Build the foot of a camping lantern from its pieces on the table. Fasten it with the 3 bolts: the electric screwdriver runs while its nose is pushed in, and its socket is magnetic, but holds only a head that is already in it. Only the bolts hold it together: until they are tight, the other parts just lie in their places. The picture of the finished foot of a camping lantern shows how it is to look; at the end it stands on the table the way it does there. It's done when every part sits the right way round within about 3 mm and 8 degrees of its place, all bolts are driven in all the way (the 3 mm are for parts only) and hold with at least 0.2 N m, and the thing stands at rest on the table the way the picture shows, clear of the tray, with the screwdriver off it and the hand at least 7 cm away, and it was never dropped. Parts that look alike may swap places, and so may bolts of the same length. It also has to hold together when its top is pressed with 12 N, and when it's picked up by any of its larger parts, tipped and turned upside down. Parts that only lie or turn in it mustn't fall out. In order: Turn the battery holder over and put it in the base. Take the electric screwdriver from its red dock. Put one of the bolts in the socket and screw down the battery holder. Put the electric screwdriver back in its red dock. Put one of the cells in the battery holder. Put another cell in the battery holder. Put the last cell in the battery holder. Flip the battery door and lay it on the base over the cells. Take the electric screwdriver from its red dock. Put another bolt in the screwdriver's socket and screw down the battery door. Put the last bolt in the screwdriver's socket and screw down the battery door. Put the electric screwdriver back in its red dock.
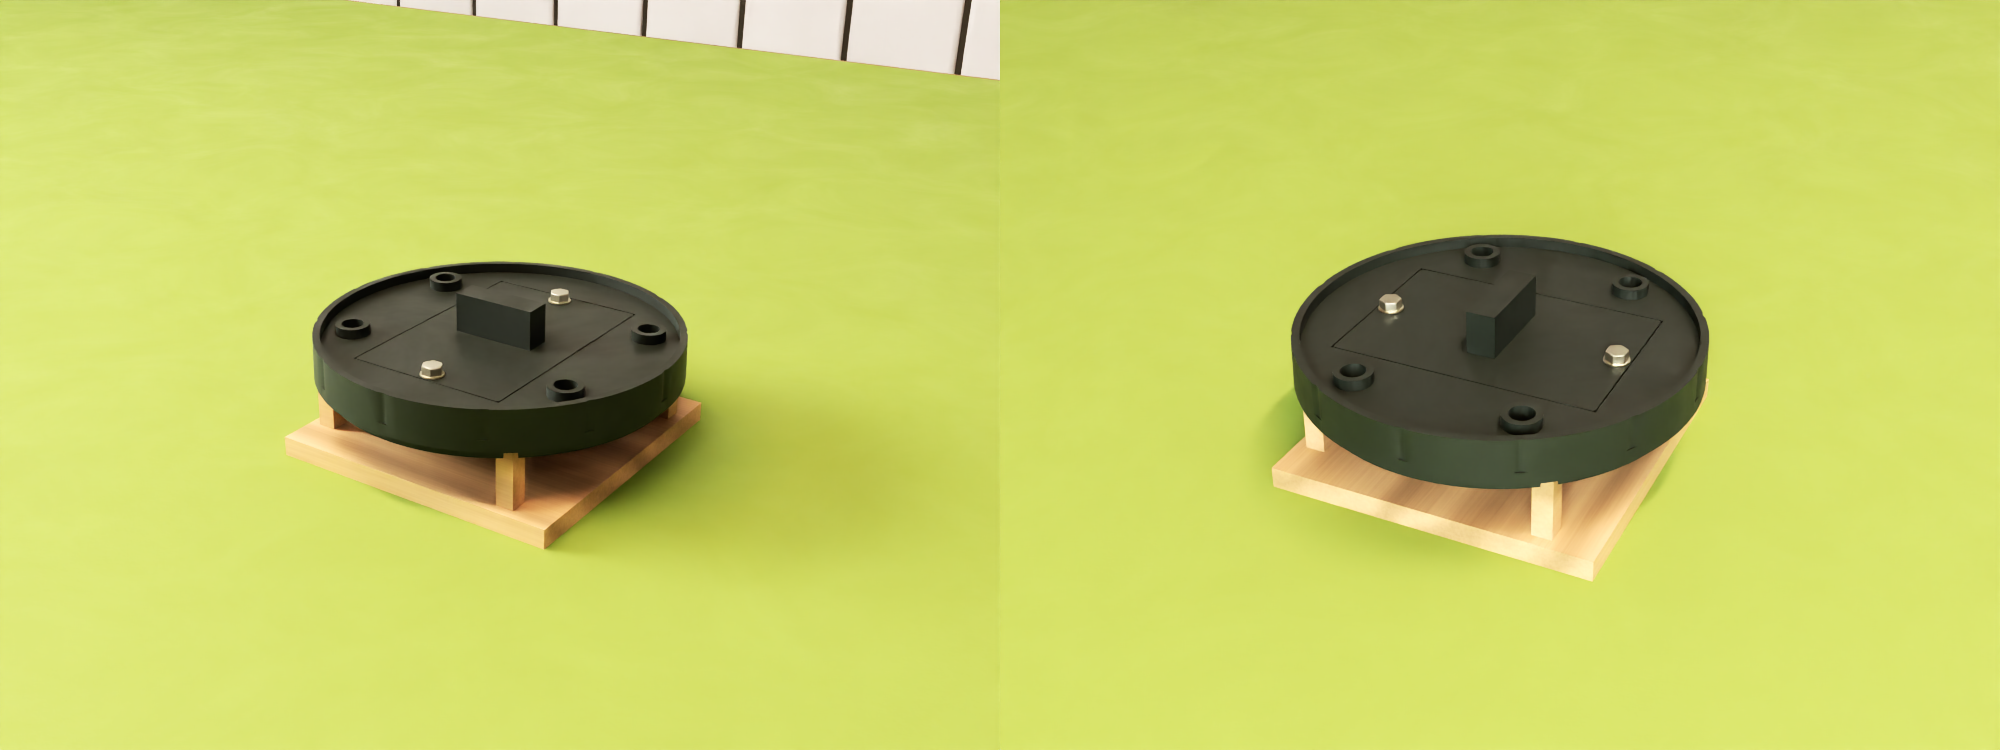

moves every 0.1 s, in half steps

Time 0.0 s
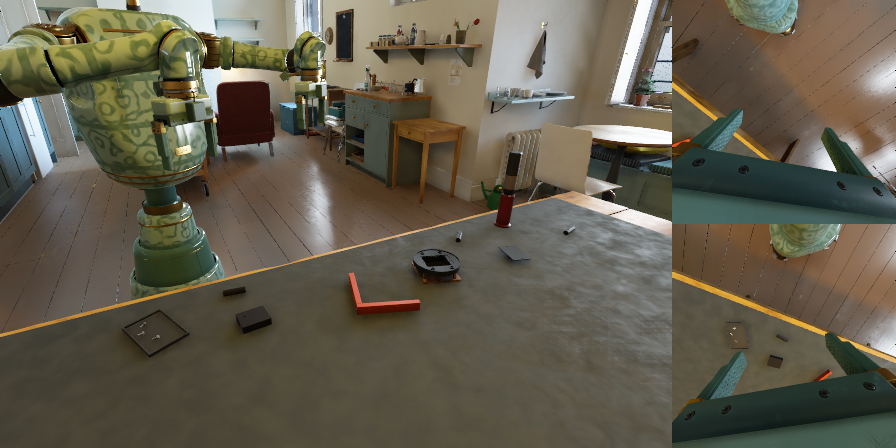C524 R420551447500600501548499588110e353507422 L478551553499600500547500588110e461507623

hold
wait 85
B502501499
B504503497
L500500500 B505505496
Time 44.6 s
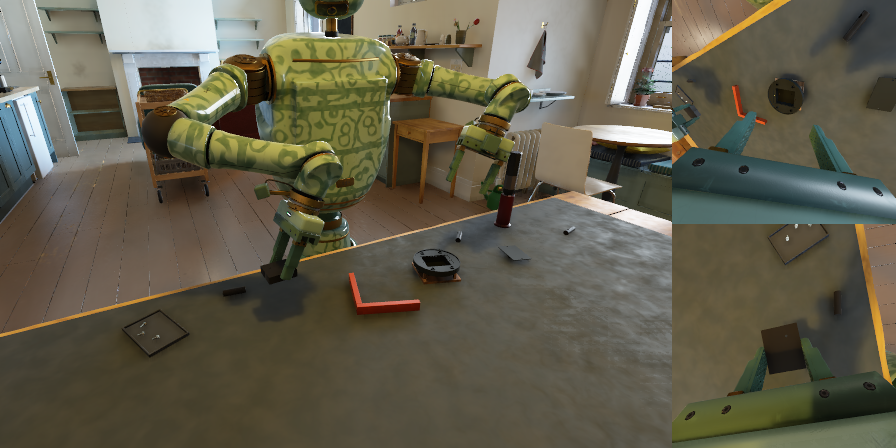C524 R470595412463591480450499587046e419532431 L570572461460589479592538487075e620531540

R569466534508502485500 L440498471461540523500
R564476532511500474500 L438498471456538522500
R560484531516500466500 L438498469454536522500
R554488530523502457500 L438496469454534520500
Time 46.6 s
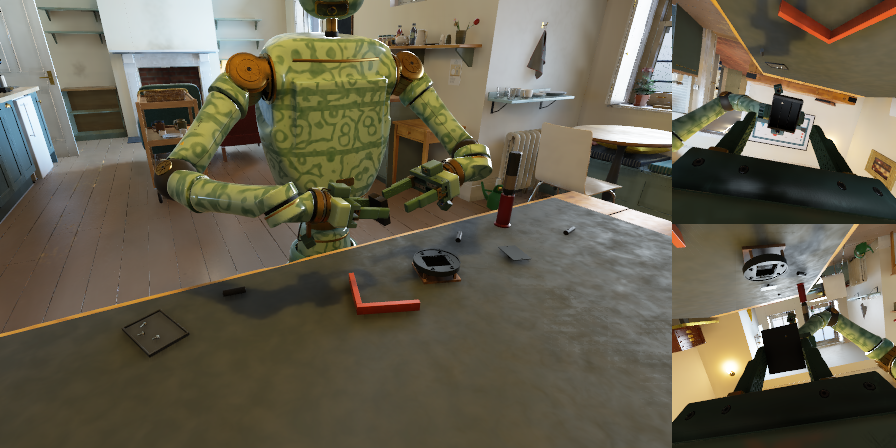C524 R519574436588520544455499589046e409562450 L527571440413527458544500410075e594570532

hold
R500498502500500498500
hold
R500500502
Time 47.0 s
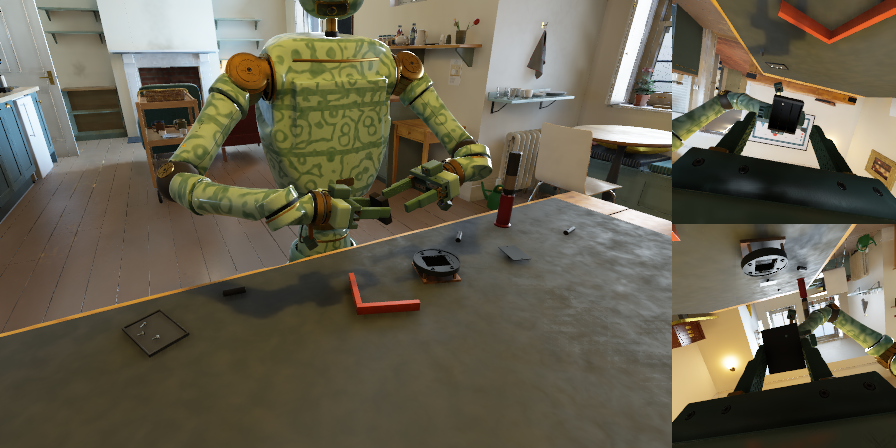C524 R519574436588517544456499590046e409563451 L527571440413527458544500410075e594570532

hold
hold
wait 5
L500500500500500500460
L498500500500500500460
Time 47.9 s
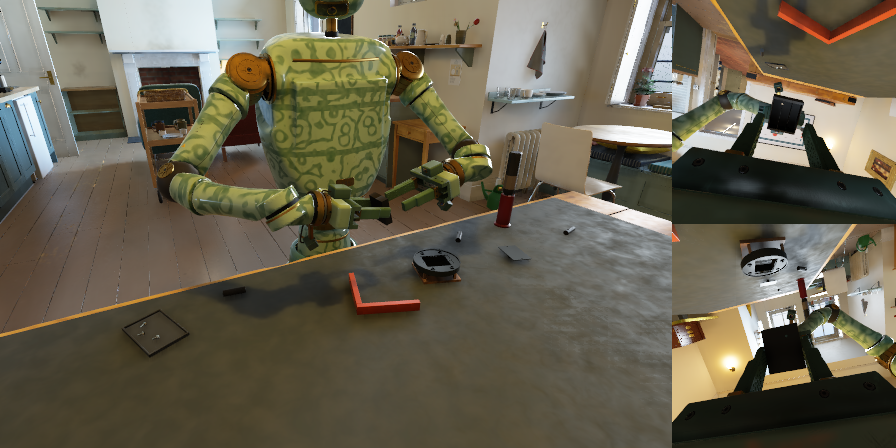C524 R519574436588517544456499590046e409563451 L527571440413527458544500410039e594570532

L494500499500500502465
L487502496498502502500
L483504492
L481504490
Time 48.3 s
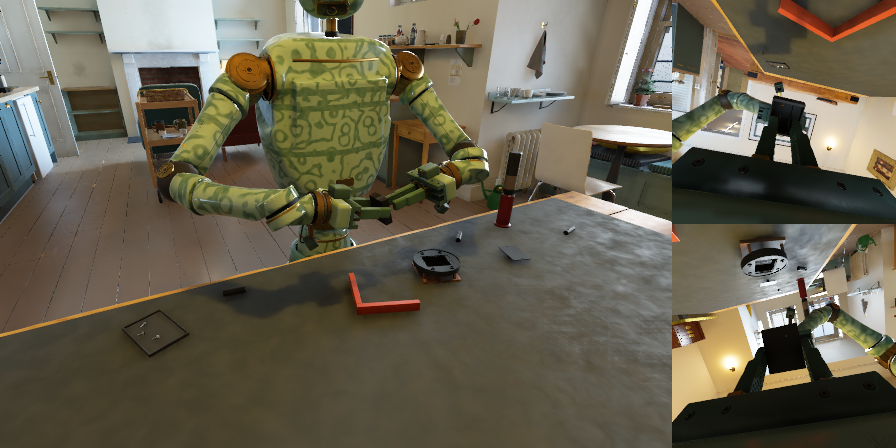C524 R519574436588517544456499590046e409563451 L524572438413526459543500410019e592571531

L483502490
L485502492
L485504492
L485504492
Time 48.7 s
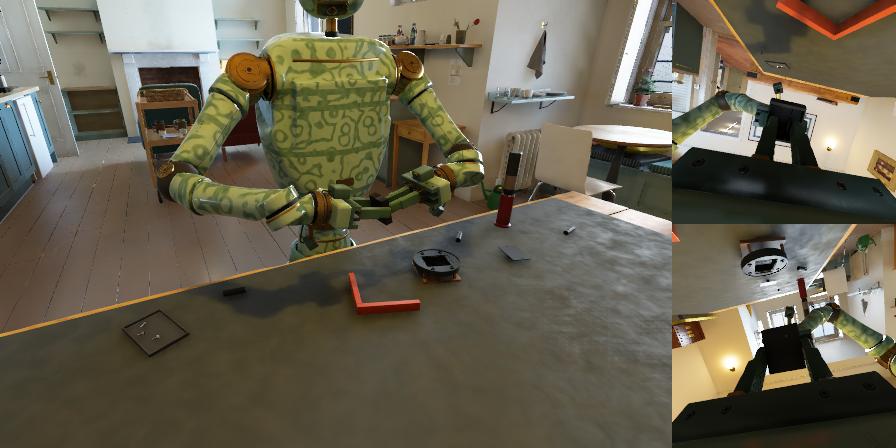C524 R519574436588517544456499590046e409563451 L521573436413526459543500410019e590571528

L487502494498500500500
L489502495
L492500497
hold
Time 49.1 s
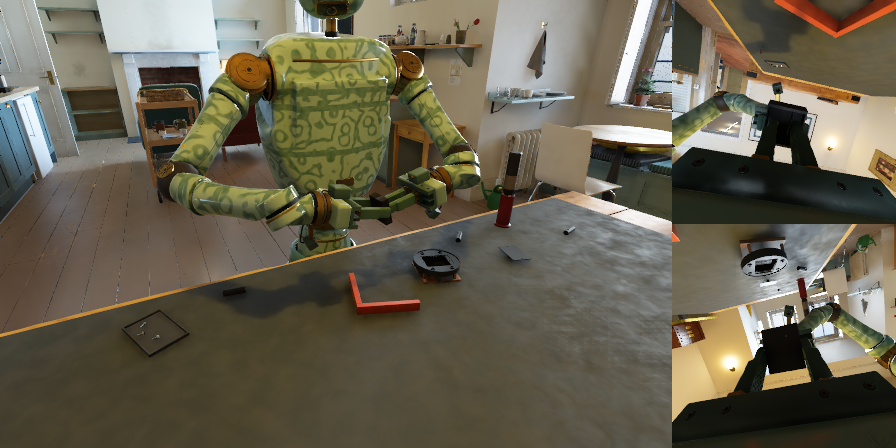C524 R519574436588517544456499590046e409563451 L518573435413525458543499410019e588572527

hold
L500500502500500500481
hold
hold
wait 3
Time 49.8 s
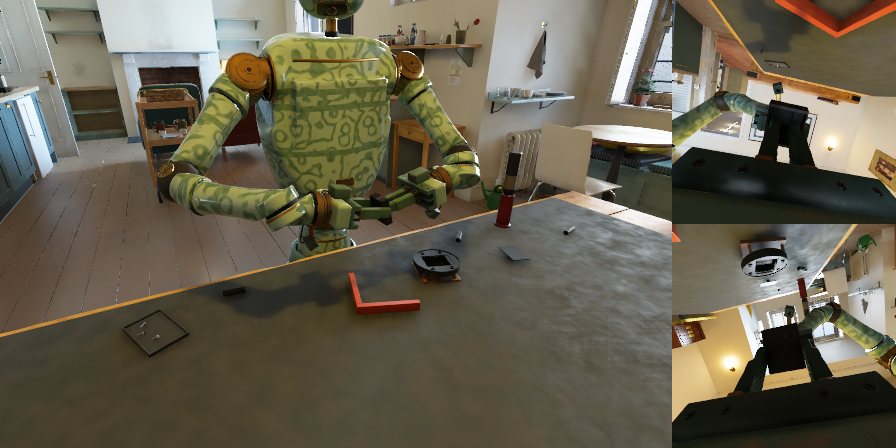C524 R520574436588517544456499590046e409563451 L518573435413525459543499410014e588572527

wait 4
R498498502500500500516
hold
hold
hold
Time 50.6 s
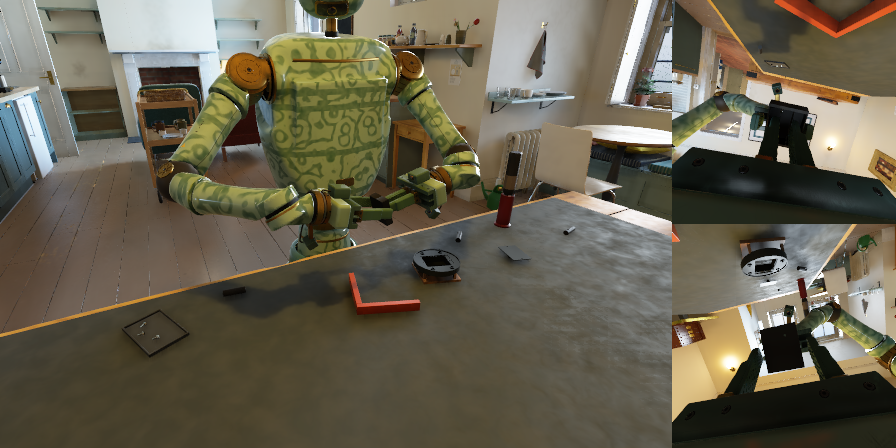C524 R519574436588517544456499590062e409563451 L519573435413525458543499410014e588572527

R498498498
R489496495
R479494493
R466492488
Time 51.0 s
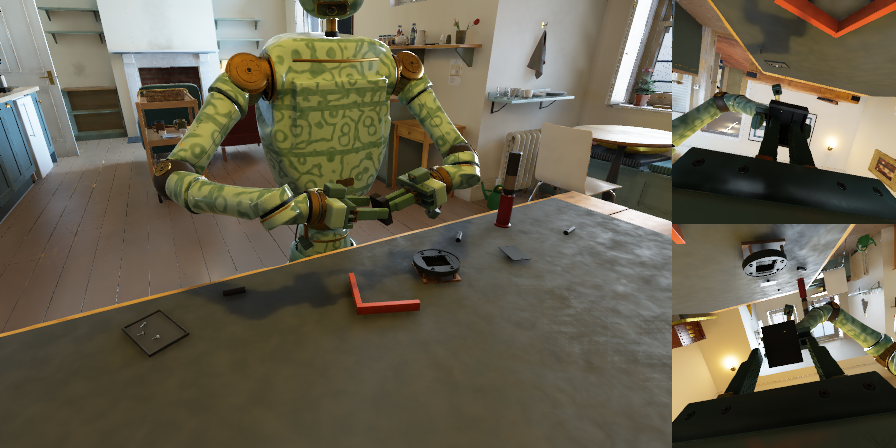C524 R516573435588517544456499590062e408563451 L519573435413525458543499410014e588572527

R458490483
R462492483
R472496487
hold
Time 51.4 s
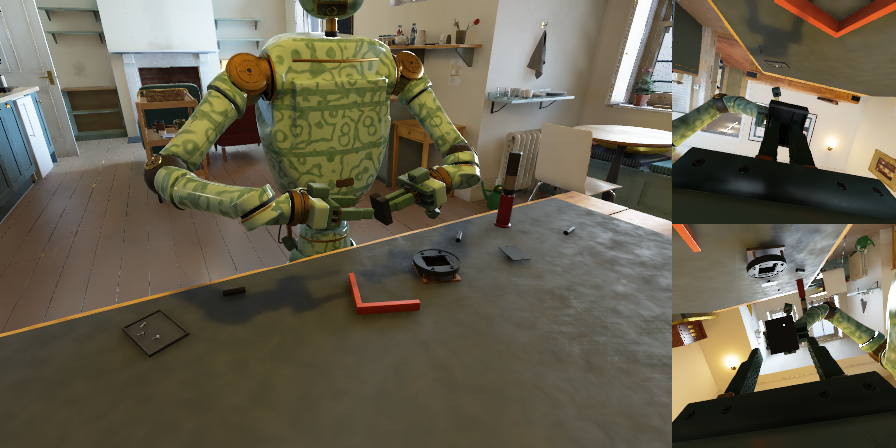C524 R509572432588517544456499590062e403560452 L518573435413525458543499410014e588572527

R496500499
hold
hold
hold
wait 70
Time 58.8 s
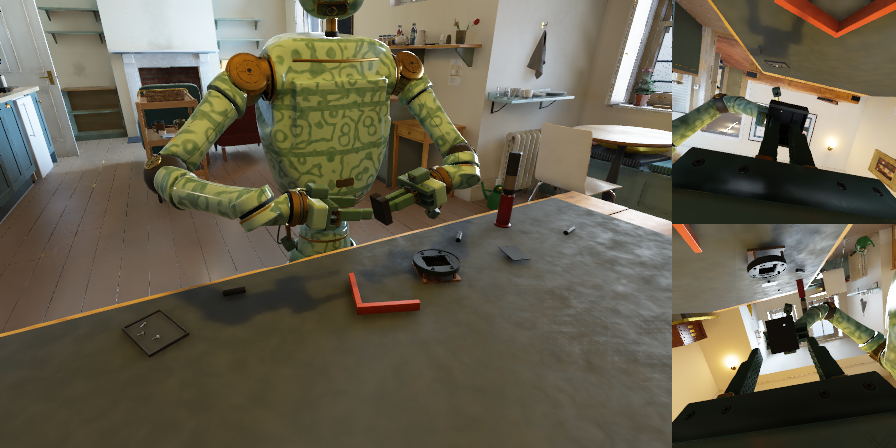C524 R509572432588517544456499590062e403560452 L518573435413525458543499410014e588572527

hold
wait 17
R498500500500500504534 L502502502502502498500
R492504497501502508500 L506508503503502494500
R485508494500504518500 L515518506506504483500
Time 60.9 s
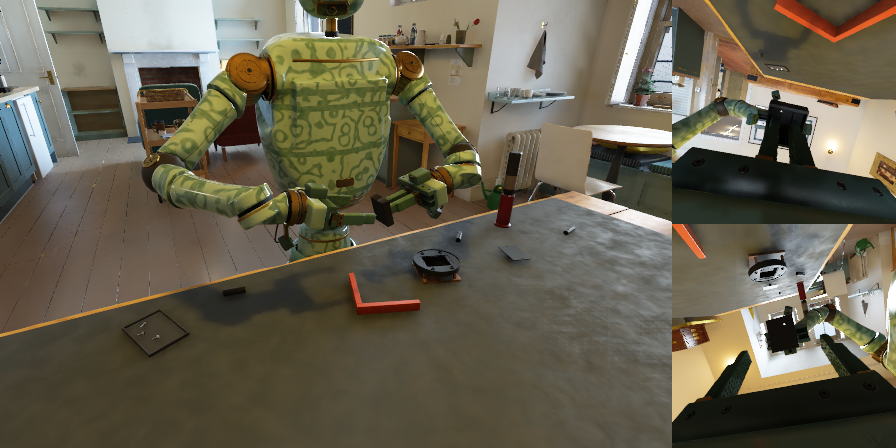C524 R508573431588521543457497590096e402559452 L519575436413529460542500409014e589571527

R479512493502506530500 L526532513511506472500
R469516490503508542500 L536546518515510460500
R458520487505512554500 L547554522518514451500
R450520484503516560500 L555560521519516445500
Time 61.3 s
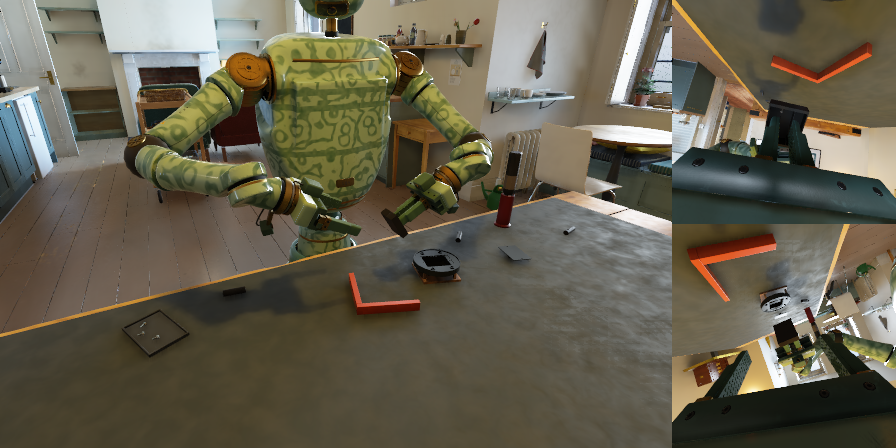C524 R500576429579549537468481593096e397549448 L528585439424558472534498406014e596563524

R445520483501518560500 L559562523523516441500
R443522483499522561500 L563562524523516441500
R443522481497524561500 L565560524523516441500
R443522481495526561500 L563556524523518445500
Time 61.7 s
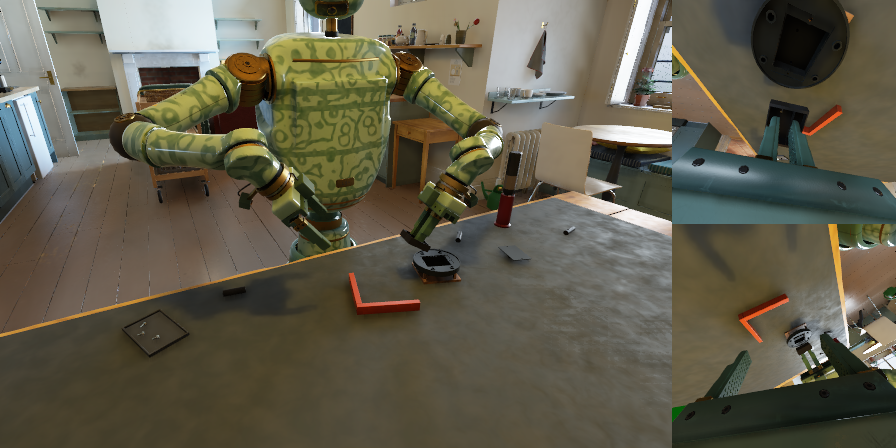C524 R488581424555580525494473596096e394538445 L541599444454588492522502403014e599552516

R441520481493530559500 L561552525524518447500
R439520481491532558500 L555542521522516453500
R440518483489530556500 L545526519517512462500
R436516484488528550500 L532516514512510470500
